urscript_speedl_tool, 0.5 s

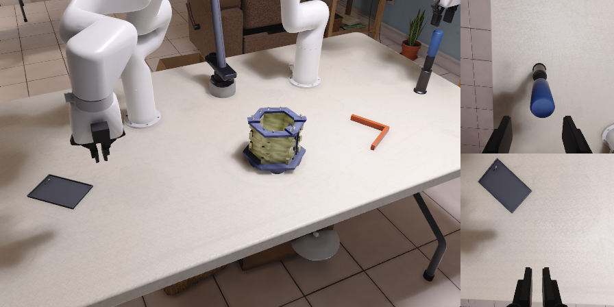R -290 574 746, -15 97 17, 91 7 41, 11. L 732 528 1437, 0 100 0, -86 0 -51, 56. Camera 1572, 0 62 79, 100 0 0

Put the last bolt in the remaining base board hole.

speedl(in_tool([0.126, -0.102, 0.155, -0.05, 0.02, 0.51]), a=5) # right
rq_move(223) # right
speedl(in_tool([0.000, 0.000, 0.000, 0.00, 0.00, 0.00]), a=5) # left
rq_move(96) # left
